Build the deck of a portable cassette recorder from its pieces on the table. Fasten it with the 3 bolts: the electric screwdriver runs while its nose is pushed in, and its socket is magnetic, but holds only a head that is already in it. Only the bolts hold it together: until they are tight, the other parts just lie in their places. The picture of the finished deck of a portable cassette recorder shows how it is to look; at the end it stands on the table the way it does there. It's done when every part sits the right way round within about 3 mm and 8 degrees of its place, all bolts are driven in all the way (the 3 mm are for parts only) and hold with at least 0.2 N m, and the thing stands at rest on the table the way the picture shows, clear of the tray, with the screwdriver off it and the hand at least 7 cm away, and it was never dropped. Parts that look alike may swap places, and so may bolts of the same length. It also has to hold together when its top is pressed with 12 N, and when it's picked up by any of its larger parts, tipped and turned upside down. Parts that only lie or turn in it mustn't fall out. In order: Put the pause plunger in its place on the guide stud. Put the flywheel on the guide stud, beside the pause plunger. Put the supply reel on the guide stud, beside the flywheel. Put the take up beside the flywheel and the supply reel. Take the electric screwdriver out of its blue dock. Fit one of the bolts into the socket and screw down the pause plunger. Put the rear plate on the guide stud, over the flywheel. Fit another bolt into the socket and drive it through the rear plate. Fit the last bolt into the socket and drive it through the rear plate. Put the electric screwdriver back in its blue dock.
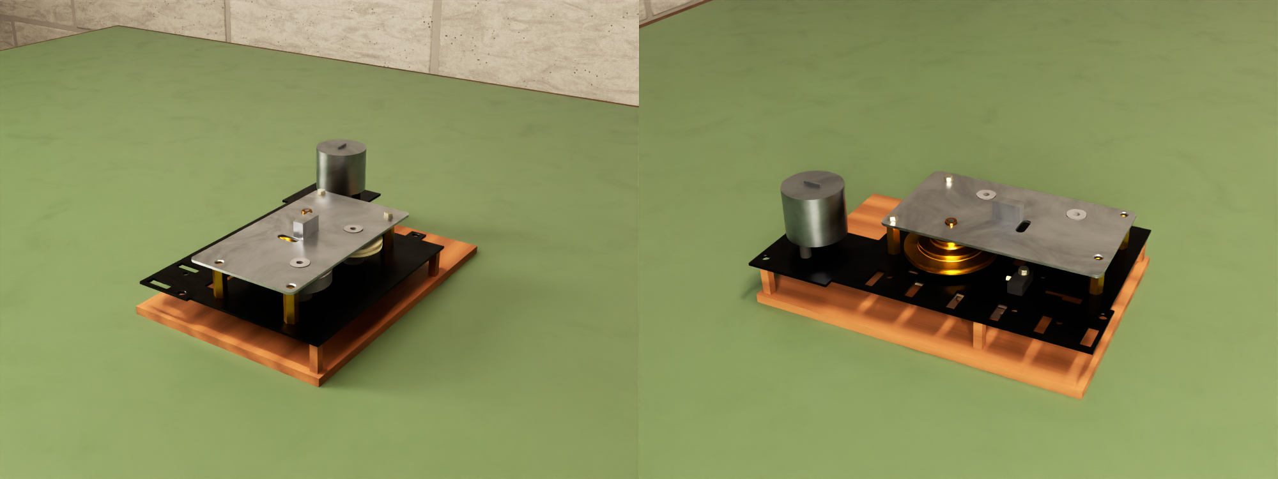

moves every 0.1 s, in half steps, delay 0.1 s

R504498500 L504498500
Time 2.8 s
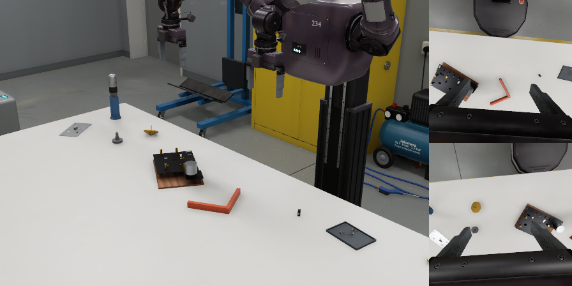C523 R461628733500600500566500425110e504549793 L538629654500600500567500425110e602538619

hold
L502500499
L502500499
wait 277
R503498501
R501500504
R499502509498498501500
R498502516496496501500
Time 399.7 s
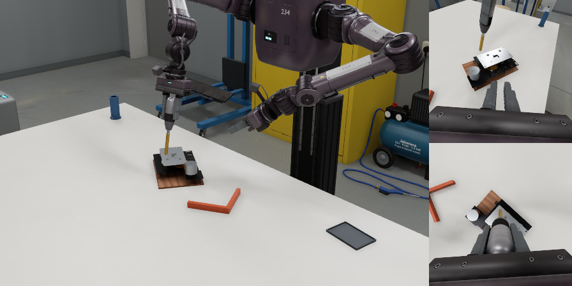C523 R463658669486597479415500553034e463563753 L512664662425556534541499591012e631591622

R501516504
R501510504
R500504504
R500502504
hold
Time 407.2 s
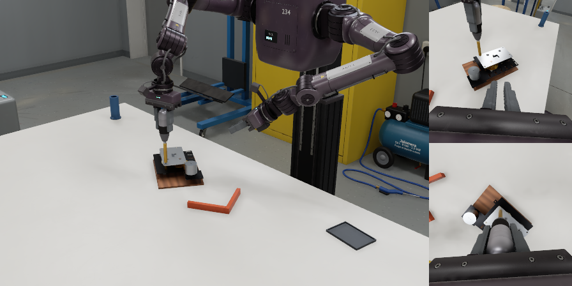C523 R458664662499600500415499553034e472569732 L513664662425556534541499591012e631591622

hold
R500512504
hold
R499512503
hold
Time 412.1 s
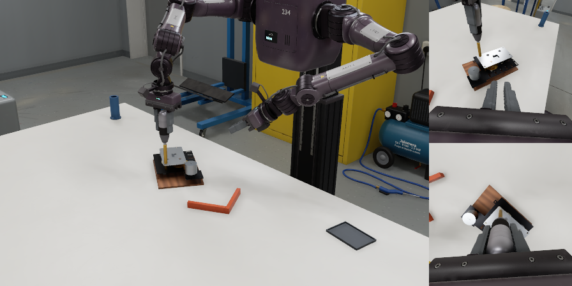C523 R458665662499600500415499553035e470577733 L513664662425556534541499591012e631591622

hold
hold
hold
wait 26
R500510504
R500506504e501494497
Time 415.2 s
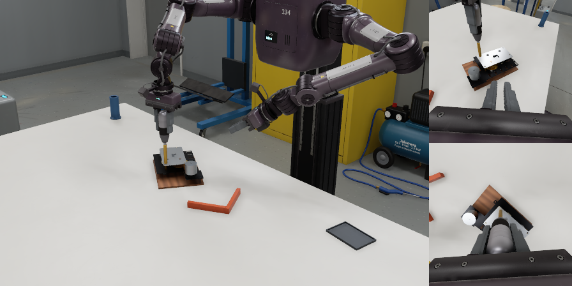C523 R458665662499600500415499553035e470577733 L513664662425556534541499591012e631591622

R501500504
R501494504e507488495
R501490504 Le500506500
R501480504
R501470504e509478495
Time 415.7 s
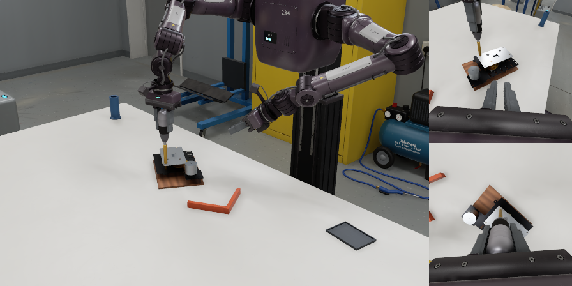C523 R458663662499600499415499553035e470572734 L512663661425556534541499591012e631590622

R502458506e511468496 Le495502498
R502440506499502498500e514458497
R496434512499508498500
R490444525500514500500e501462515
R477454541500526500500
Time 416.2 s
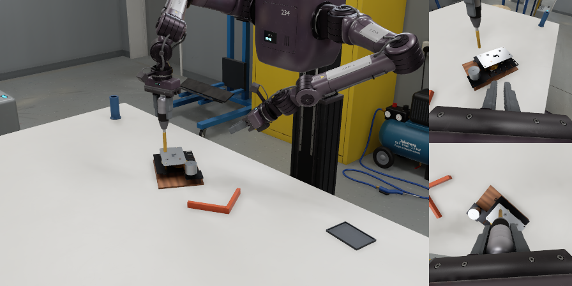C523 R458650664499600499418500557035e471561737 L513664661425556534541499591012e631590622

R468468562500540500500e479476546
R460484575500550500500e477478558
R455492584500556500500
R456496586500560500500
R454498586500560500500
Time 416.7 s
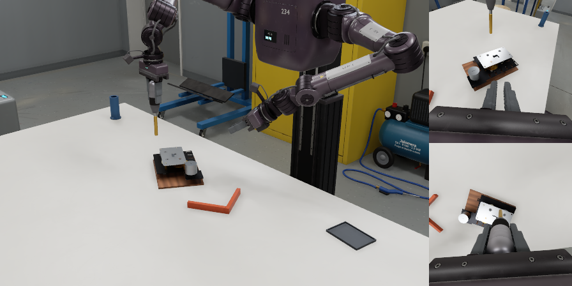C523 R447644682499600499450500586035e464557756 L512664662425556534541499591012e631590622

R454498588500560500500e481504567
R453496591500560500500e491490566
R456494586500556500500
R462496574500548500500
R470498556500538500500
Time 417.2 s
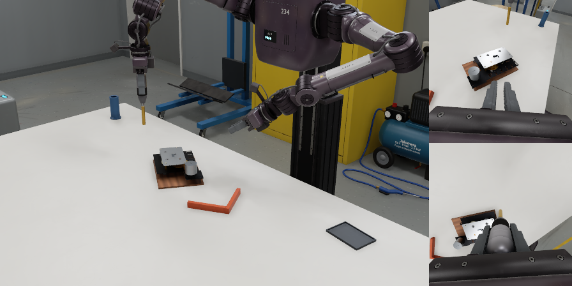C523 R434644707499600500508500600035e460558776 L512664662425556534541499591012e631590622

R479498536500526500500e500502517
R490498519501514502500
R498496507
L503498501
R503496501500500500500
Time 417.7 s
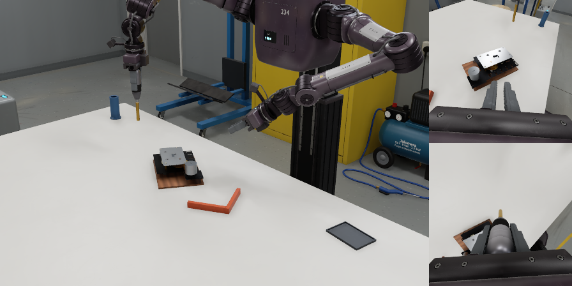C523 R430644712498600500521500598035e460558779 L512664662425556534541499591012e631590622

hold
hold
hold
B500499499
B501490491
B502476478
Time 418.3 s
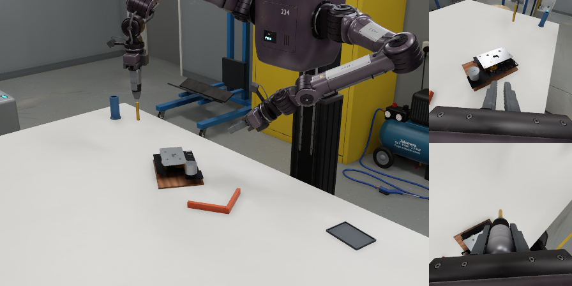C523 R429644716498600501522500597035e459558781 L510664664425555536543499590012e629590623

B503462465
R489504517 B503454458
B503454458
B503461464
B502473475
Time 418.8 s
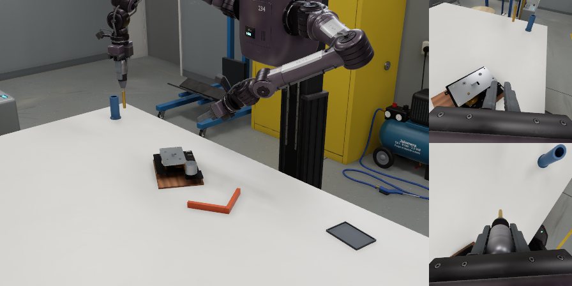C523 R409645756499600499536501593035e450558816 L482664693431557545555500584012e595590634

B501488489
B502491491
B505481480
B509466467
B511456459
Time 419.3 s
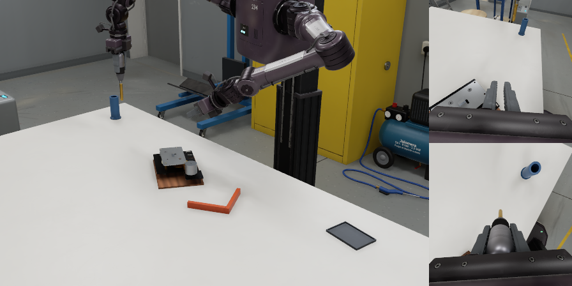C523 R404643771497600502542500591035e447558832 L472664703434555551561499579012e577590640

B512453457
B510459462
B507472474
B503488489
R514486482503500501500
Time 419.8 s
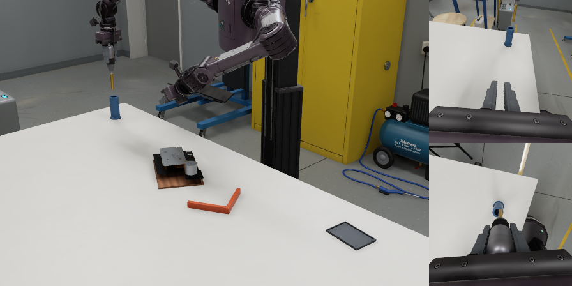C523 R391645808499600500553501585035e442558860 L451664732441557558570500572012e550590653

hold
hold
hold
hold
hold
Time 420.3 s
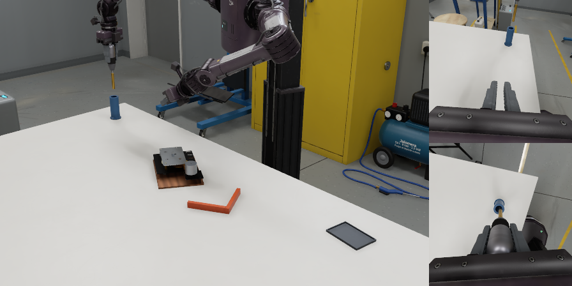C523 R391644806499600501553500585035e442558858 L451664730441556558570499572012e550590653

hold
hold
hold
hold
hold
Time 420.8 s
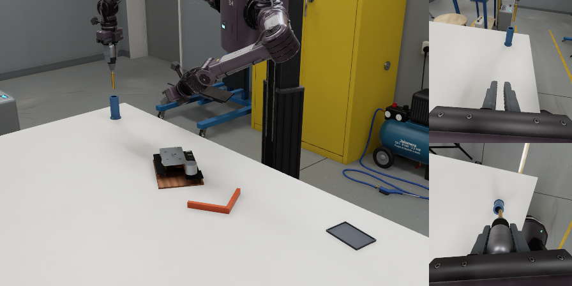C523 R392644805499600501553500585035e442558858 L452664730441556558570499572012e550590653

hold
hold
hold
hold
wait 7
R502500499
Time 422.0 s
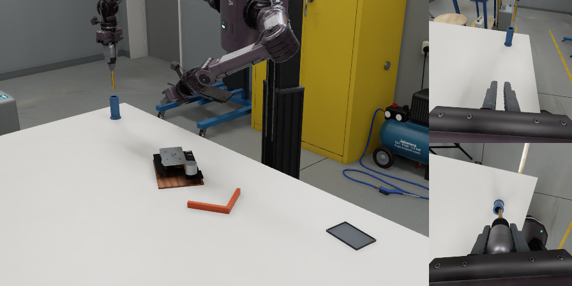C523 R392644806499600501553500585035e442558858 L452664730441556558570499572012e550590653

R503504497
R502514493
R502528489
R503542490
R502554495
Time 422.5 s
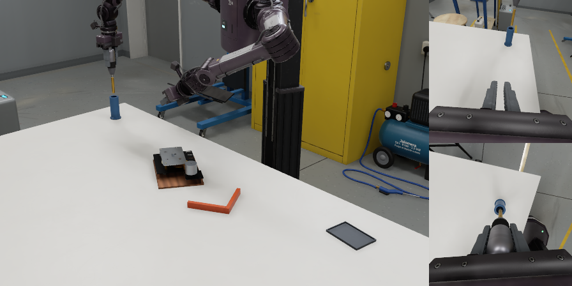C523 R392651803499600501553500585035e441561856 L452664730441556558570499572012e550590653

R502560499
R503562501
R504560500
R504554500
R503544501
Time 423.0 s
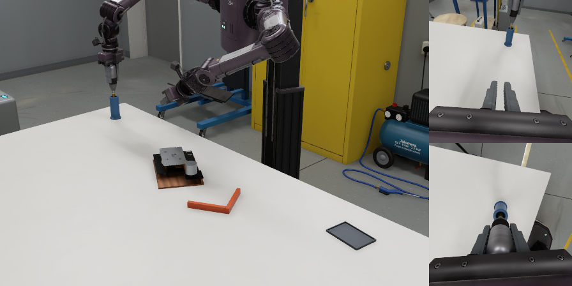C523 R392669803499600501553500585035e438569855 L452664730441556558570499572012e550590653

R501532504
R503520503e493524494
R503510501
R503504501
hold
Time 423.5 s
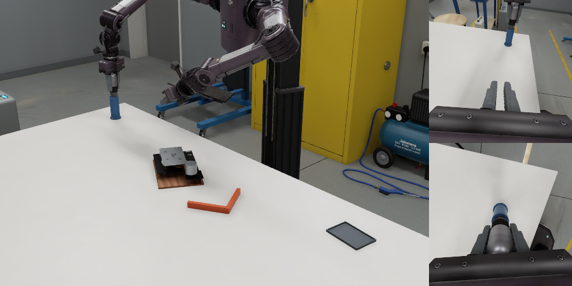C523 R392675803499600501553500585035e437574855 L452664730441556558570499572012e550590653

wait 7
R502498499500500500525
hold
hold
R503498501
hold
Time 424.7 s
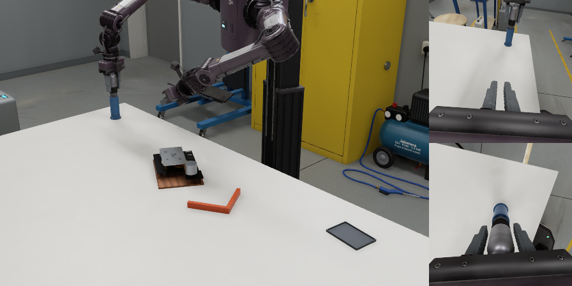C523 R392675803499600501553500585060e437574854 L452664730441556558570499572012e550590653

hold
hold
R503490501
R503478501
R504462500
R504450500
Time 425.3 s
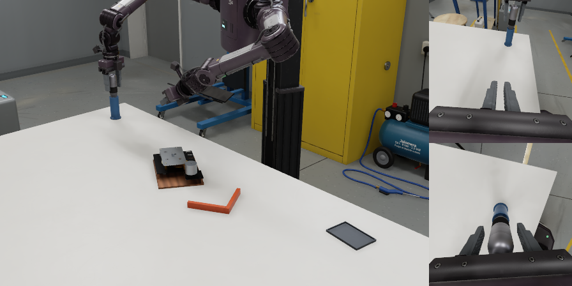C523 R392672803499600501553500585060e437572855 L452664730441556558570499572012e549590653

R504436499
R504430499
R504434499
R504444500
R503460501e505478492
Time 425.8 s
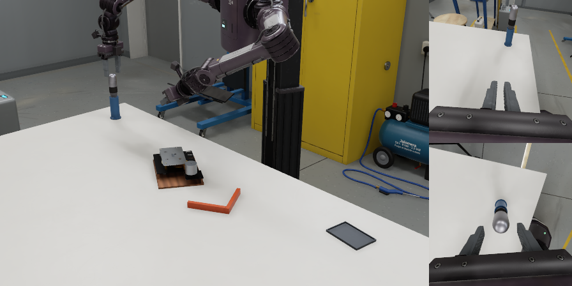C523 R392655803499600501553500585060e440565857 L452664730441556558570499572012e549590653

R501474502
R501486502
hold
hold
hold
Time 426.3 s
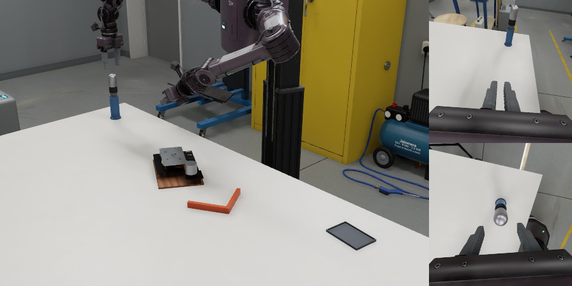C523 R392650803499600501553500585060e440562857 L452664730441556558570499572012e550591653

hold
hold
hold
hold
hold
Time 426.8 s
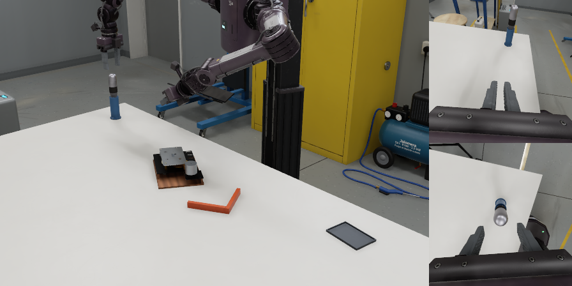C523 R392650803499600501553500585060e440562857 L452664730441556558570499572012e550591653

hold
hold
hold
hold
hold
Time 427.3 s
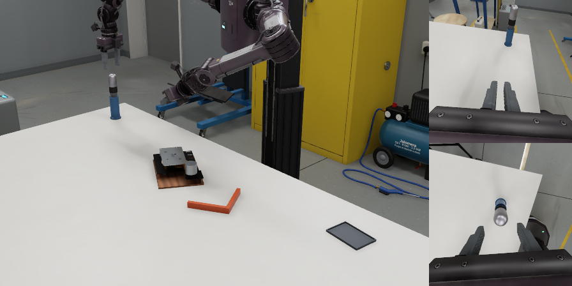C523 R392650803499600501553500585060e440562857 L452664730441556558570499572012e550591653

done
